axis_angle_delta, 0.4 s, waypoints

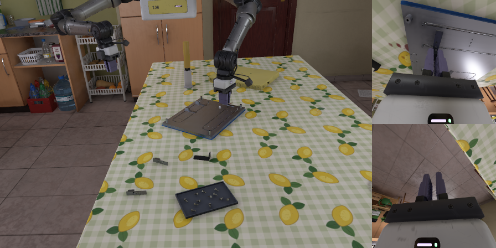R 475 -240 170, 0 7 -100, 59 81 6, 12. L 625 269 55, -1 -2 -100, 84 -55 1, 7. Base. Camera 1802 193 571, -88 -7 -47, -5 100 -6

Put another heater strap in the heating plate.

right position: 0.4 -3.2 -0.6; rotation: -0.95 -0.02 -0.31 4.1
left position: 0.3 0.2 -1.9; rotation: 0.53 -0.42 0.73 1.4; gripper: 0.0
base: 0.0 0.0 0.0
